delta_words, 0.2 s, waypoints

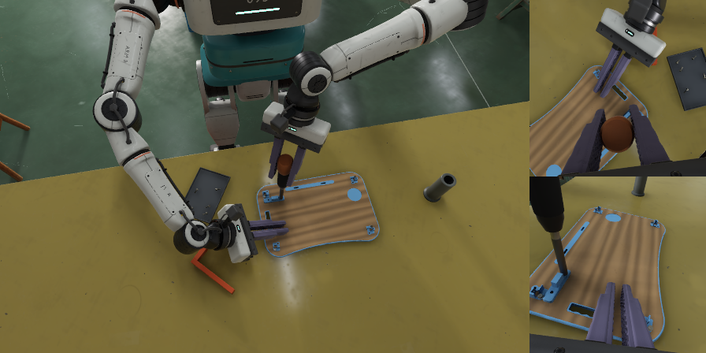R 45 844 261, 77 58 26, 32 0 -95, 10. L 41 692 339, -15 94 -32, -90 0 44, 35. Base. Camera 871, 0 90 44, 100 0 0

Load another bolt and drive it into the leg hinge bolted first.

R down 3 away 1 tipaway 0 open 1 L down 1 tipaway 0 close 10 B500500500
